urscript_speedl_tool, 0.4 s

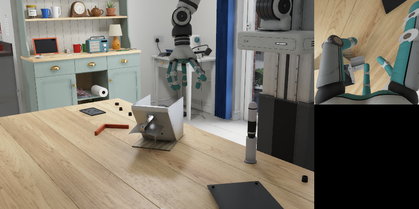R 97 275 1370, 3 96 -27, -97 -3 -22, 68, tips 0 -50 147, 113 -36 129, 22 31 147, -22 31 147, -113 -36 129. Base. Camera 571, -1 24 97, 100 2 0

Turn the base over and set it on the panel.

speedl(in_tool([0.115, -0.024, 0.069, 0.03, 0.20, 1.34]), a=5)
rq_move(193)
set_thumb([0.000, 0.034, -0.002])
set_index([0.000, 0.000, 0.000])
set_middle([-0.013, -0.016, -0.002])
set_ring([0.013, -0.016, -0.002])
set_little([0.000, 0.000, 0.000])
set_base([0.000, 0.000, 0.000])
